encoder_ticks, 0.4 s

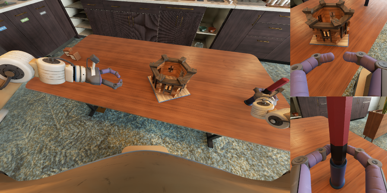R joints 73 68 -134 76 26 -60 -147, 448 -732 132, 62 -76 -21, -77 -63 0, 23, tips 0 -20 145, 0 20 146. L joints 49 49 -36 121 -60 -4 168, 422 111 269, 36 -79 -50, -91 -41 0, 15, tips 0 16 130, 0 -15 130. Torso joints 497. Base. Head 0 55. Camera 93 -2 596, 57 0 -82, 0 -100 0
2880,2826,522,2918,2349,1371,378,23,0,-20,145,0,20,146,2611,2600,1637,3426,1367,2001,3957,15,0,16,130,0,-15,130,497,0,0,2048,2048,2675

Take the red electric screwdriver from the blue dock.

2890,2834,521,2928,2350,1370,368,8,0,6,133,0,-18,125,2610,2601,1637,3427,1367,2001,3957,15,0,16,130,0,-15,130,497,0,0,2048,2049,2675
